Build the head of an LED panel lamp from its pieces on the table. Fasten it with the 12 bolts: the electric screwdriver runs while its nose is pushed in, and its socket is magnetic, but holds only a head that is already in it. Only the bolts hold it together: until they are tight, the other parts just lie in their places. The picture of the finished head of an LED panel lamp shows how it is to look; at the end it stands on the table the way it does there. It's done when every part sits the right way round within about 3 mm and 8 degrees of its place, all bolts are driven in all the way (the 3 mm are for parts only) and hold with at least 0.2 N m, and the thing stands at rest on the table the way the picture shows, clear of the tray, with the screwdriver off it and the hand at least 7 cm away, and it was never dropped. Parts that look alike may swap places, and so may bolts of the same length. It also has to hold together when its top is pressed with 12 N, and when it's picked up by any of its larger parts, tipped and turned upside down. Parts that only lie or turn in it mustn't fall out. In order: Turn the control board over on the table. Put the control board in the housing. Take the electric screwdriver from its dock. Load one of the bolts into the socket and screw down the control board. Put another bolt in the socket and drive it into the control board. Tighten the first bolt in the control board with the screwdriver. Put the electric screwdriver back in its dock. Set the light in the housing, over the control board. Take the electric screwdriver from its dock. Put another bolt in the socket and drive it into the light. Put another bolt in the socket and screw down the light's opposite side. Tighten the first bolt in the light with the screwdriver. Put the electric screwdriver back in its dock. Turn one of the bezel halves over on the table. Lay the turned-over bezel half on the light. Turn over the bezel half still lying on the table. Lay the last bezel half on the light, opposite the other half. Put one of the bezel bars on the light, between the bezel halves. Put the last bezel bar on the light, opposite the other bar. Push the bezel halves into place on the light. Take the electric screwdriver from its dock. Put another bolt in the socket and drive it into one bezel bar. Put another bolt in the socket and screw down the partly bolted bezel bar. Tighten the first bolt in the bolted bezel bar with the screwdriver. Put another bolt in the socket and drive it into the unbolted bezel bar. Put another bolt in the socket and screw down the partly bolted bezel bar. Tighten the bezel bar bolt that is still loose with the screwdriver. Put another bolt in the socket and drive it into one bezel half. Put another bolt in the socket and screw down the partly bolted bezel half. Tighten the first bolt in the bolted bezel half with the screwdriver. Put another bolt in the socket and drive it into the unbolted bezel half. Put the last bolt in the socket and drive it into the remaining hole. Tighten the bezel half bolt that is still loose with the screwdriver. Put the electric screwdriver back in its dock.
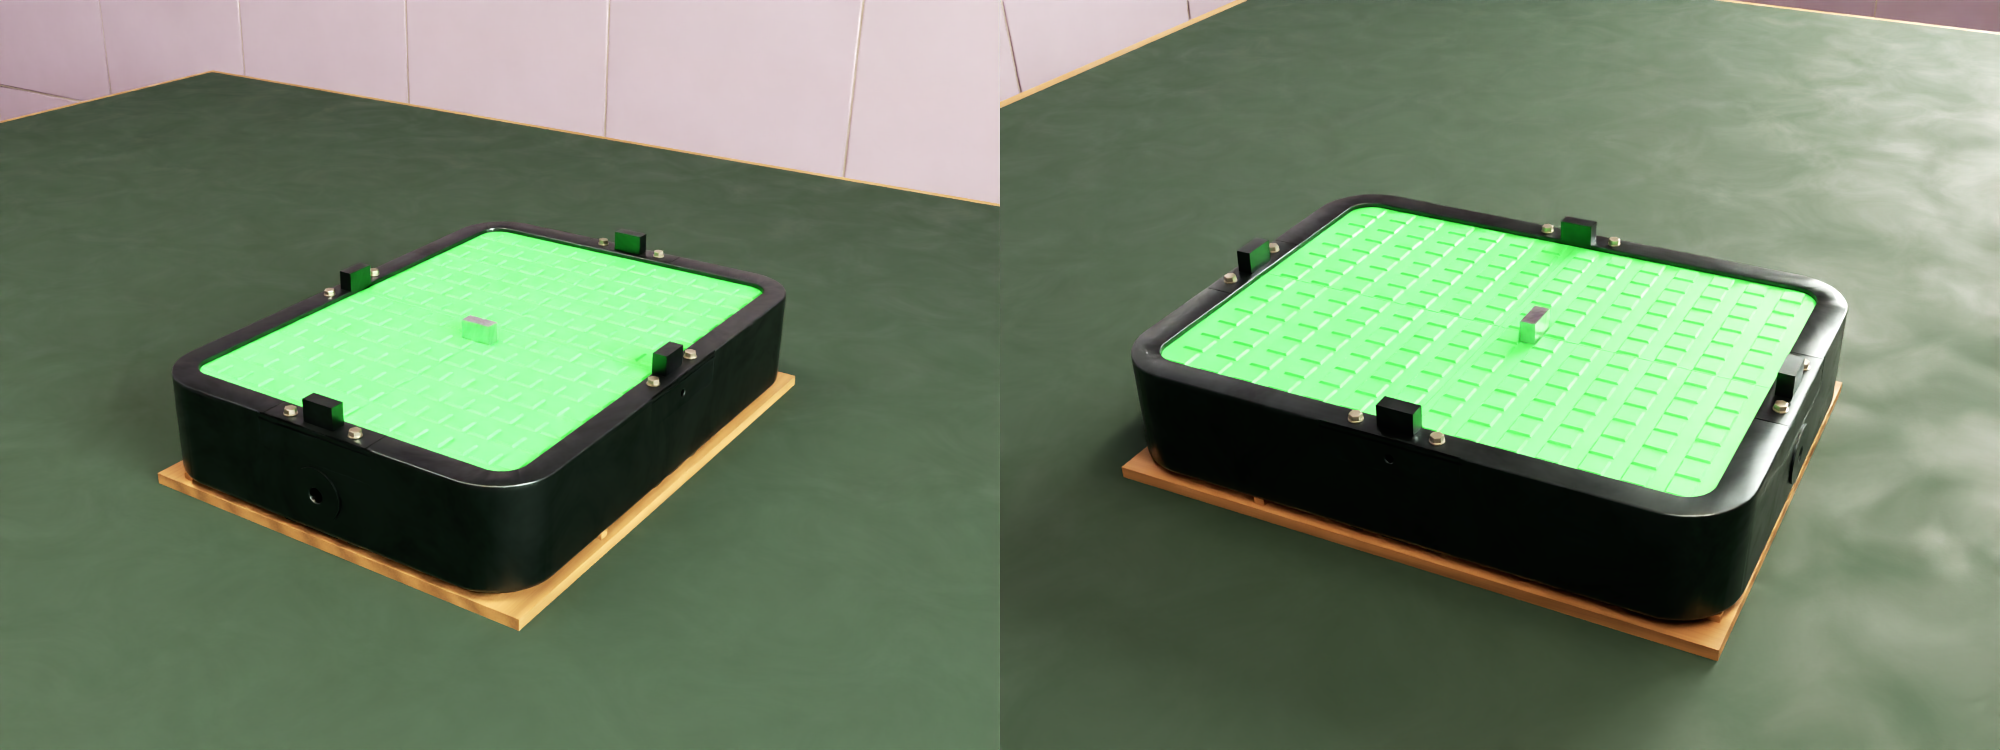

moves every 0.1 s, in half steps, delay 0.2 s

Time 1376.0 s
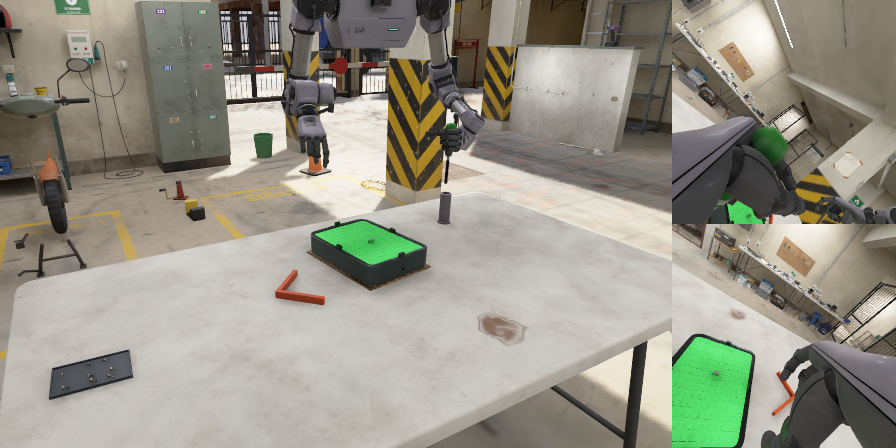C522 R478593599503600493518493402036t515511616i524581615m505544574r489540566l473538559e455560705 L572578651408487464462515591006t516481627i519465618m505456578r489460576l473463573e596552759

R465546510502538500500t500505499i500500499 L487476478484516500500i500502498
R462544511500536500500t501504499i500496499m500500498r500500498l500500499 L487476478483518502500i500499500
R460544511500536500500t501504499i500495498m500500497r500500497l500500497 L487476478483518502500t500494499i500498501
R460546511502538500500t500503499m500500497r500500497 L487476478483518502500i500499501
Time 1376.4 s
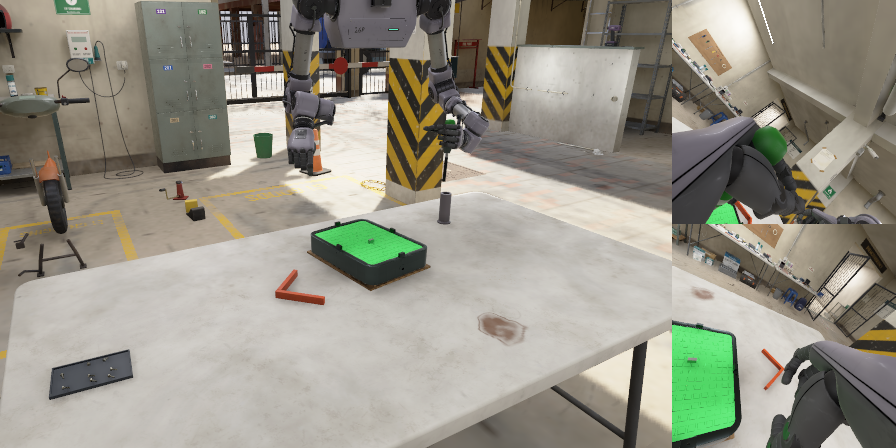C522 R470602602502600494491495401023t515521609i523574610m505544574r489540566l473538559e455559709 L569573647404482477473526593005t516481627i519466616m505456578r489460576l473463573e595556750

R462546511502538500500t500502500m500500497r500500497l500500498 L486476480484516500500i500501500
R460546511502538500500t500502500i500498500m500500497r500500497l500500498 L487476478484518500500t499497500i500502499
R459546509502538500500m500500497r500500497l500500498 L485476478484518500500
R461544509500538498500t500502499i500498500m500500497r500500497l500500498 L485474478483516502500
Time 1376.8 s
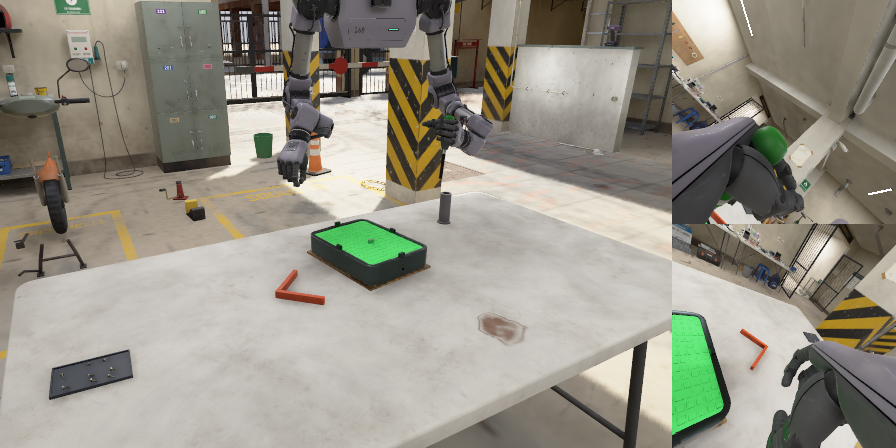C522 R462612604501600495464496407016t516525608i523568608m505544570r489540562l473538556e454559709 L566568643403478493484538591003t516479626i519465617m505456578r489460576l473463573e593560739

R462542511500538498500t499499501i500502502m500500506r500500506l500500504 L485474478483516502500
R462544513502538500500m500500506r500499506 L482474479484518500500t500496500
R462544511502538500500i500502501m500500505r500500505l500500504 L483474477482518500500
R463544509502538500500t500499500 L483472477481516502500
